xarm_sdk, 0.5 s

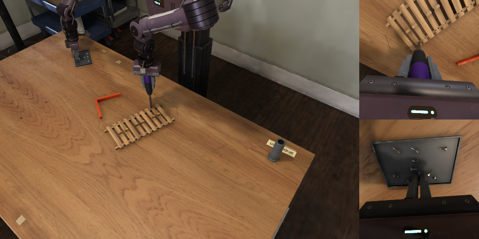R 301 -565 16, 6 -4 -100, 52 85 0, 5. L 350 67 168, 0 0 -100, 51 -86 0, 31. Base. Camera 994 727 964, -53 -40 -75, -61 79 1
right.set_servo_cartesian([301.4, -564.6, 15.7, -180.0, 4.2, 148.7])
right.set_gripper_position(35)
left.set_servo_cartesian([350.2, 66.7, 168.2, -179.8, -0.1, 30.4])
left.set_gripper_position(241)
base.move(0.0, 0.0, 0.0)

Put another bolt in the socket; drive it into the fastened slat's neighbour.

right.set_servo_cartesian([301.6, -564.6, 14.8, -180.0, 4.1, 148.7])
right.set_gripper_position(0)
left.set_servo_cartesian([349.7, 66.6, 165.2, -180.0, -0.1, 30.4])
left.set_gripper_position(0)
base.move(0.0, 0.2, 0.0)
